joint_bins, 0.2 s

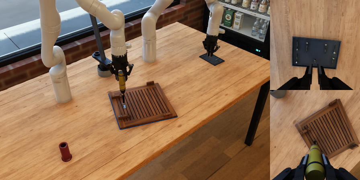R joints 14 17 -27 109 8 56 -97, 356 -111 968, 0 2 -100, 79 61 1, 33. L joints -40 35 11 113 -14 33 -30, 340 625 817, 2 -2 -100, 100 2 2, 13. Camera 1337 -752 1770, -64 47 -61, 62 79 -4

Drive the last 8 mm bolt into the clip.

128 128 128 128 128 128 128 69 130 132 130 130 126 121 123 39
